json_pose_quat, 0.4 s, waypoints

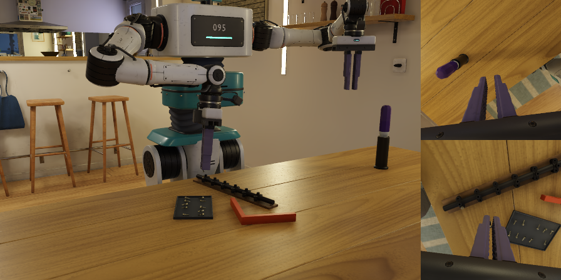R 319 -155 77, 6 -13 -99, 94 -33 10, 6. L 359 399 286, 0 0 -100, -50 -87 0, 15. Base. Camera 1261 -707 379, -84 51 -20, 52 86 0
{"right": {"position": [0.319, -0.155, 0.077], "rotation": [0.069, 0.816, 0.574, -0.011], "gripper": 0.006}, "left": {"position": [0.359, 0.399, 0.286], "rotation": [0.002, -0.966, 0.259, -0.001], "gripper": 0.015}, "base": [0.000, 0.000, 0.000]}

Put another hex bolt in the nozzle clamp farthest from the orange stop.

{"right": {"position": [0.278, -0.112, 0.072], "rotation": [0.142, 0.784, 0.587, -0.142], "gripper": 0.000}, "left": {"rotation": [0.001, -0.966, 0.259, -0.001]}}
